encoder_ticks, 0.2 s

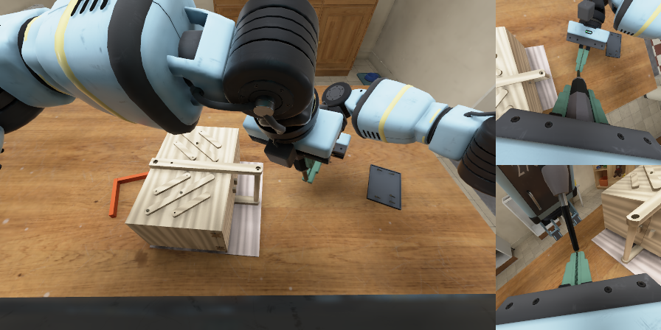R joints 106 27 -102 60 145 -104 70, 463 -148 165, -78 41 -48, 53 84 -13, 2. L joints 124 11 -83 112 -99 79 73, 407 -89 305, 29 -33 -90, -53 -84 14, 29. Torso joints 428. Base. Camera 178 0 571, 62 0 -78, -1 -100 0
3258,2350,889,2734,3696,860,2842,2,3459,2169,1104,3324,921,2949,2882,29,428,0,0,2048

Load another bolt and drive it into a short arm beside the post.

3258,2350,890,2735,3698,860,2843,0,3455,2167,1099,3323,913,2945,2883,0,428,0,0,2048
